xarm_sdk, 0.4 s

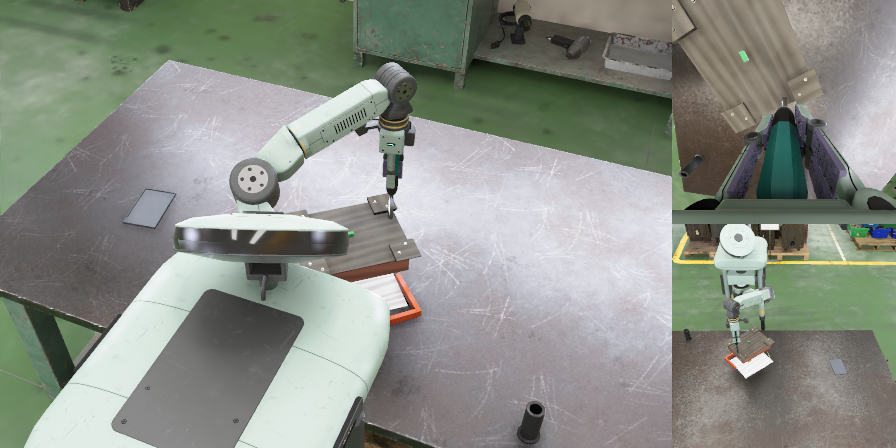R 759 7 317, -1 -1 -100, 98 22 -1, 27. Base. Camera -529 -409 1448, 67 29 -69, 39 -92 -1
arm.set_servo_cartesian([759.4, 6.7, 316.8, -179.4, 0.3, 102.6])
arm.set_gripper_position(189)
base.move(0.0, 0.0, 0.0)

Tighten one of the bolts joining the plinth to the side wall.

arm.set_servo_cartesian([759.7, 6.7, 316.9, -179.3, 0.8, 102.6])
arm.set_gripper_position(1)
base.move(-0.1, 0.0, 0.0)
